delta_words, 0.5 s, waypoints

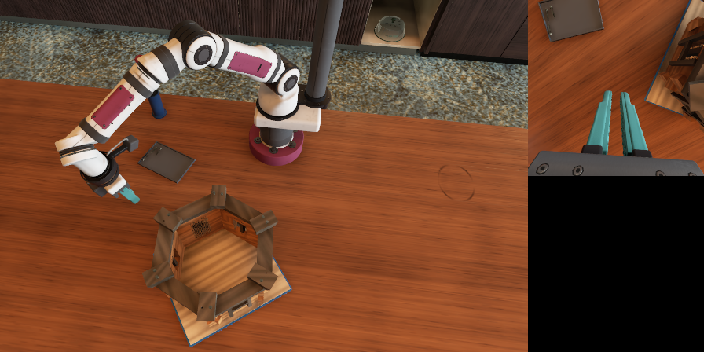R -315 773 427, 8 98 16, 70 6 -71, 12. Camera 936, 0 85 53, 100 0 0

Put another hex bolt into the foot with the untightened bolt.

R left 61 down 93 away 171 tipaway 22 ccw 7 tipright 22
